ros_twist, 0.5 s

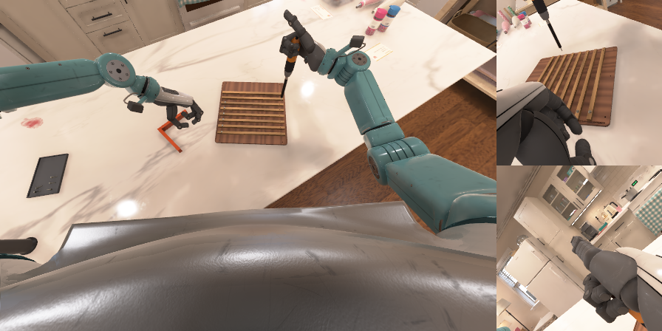R 586 -107 252, -27 96 6, 96 27 6, 0, tips 66 94 79, 22 38 60, 5 35 56. L 473 161 93, -30 -7 -95, -52 85 10, 2, tips 18 -34 106, 18 -60 108, 7 -43 74. Base. Head -4 68. Camera 136 -4 549, 37 -3 -93, -7 -100 0

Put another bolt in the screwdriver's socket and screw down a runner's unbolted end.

right_twist: {linear: {x: 0.001, y: 0.005, z: -0.029}, angular: {x: 0.00, y: 0.00, z: 0.00}}
right_gripper: {position: 0.000}
right_thumb: {thumb_x: 0.000, thumb_y: 0.000, thumb_z: 0.000}
right_index: {index_x: 0.000, index_y: 0.000, index_z: 0.000}
right_middle: {middle_x: 0.000, middle_y: 0.000, middle_z: 0.000}
left_twist: {linear: {x: 0.000, y: 0.000, z: 0.000}, angular: {x: 0.00, y: 0.00, z: 0.00}}
left_gripper: {position: 0.002}
left_thumb: {thumb_x: 0.000, thumb_y: 0.000, thumb_z: 0.000}
left_index: {index_x: 0.000, index_y: 0.000, index_z: 0.000}
left_middle: {middle_x: 0.000, middle_y: 0.000, middle_z: 0.000}
cmd_vel: {linear: {x: 0.000, y: 0.000}, angular: {z: 0.000}}
head: {pan: 0.00, tilt: 0.00}
